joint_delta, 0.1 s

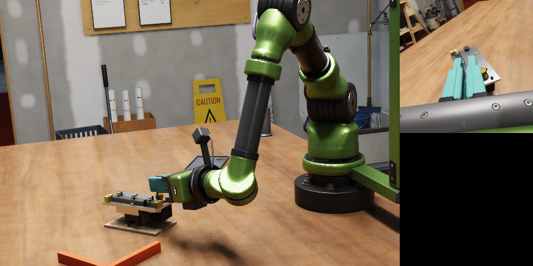R joints -46 43 -9 118 -104 94 -48, 386 38 104, 49 -86 -17, -87 -49 -1, 8. Camera 561 1185 455, -22 -95 -22, -97 24 -7

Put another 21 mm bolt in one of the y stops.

R500503500499500501501492
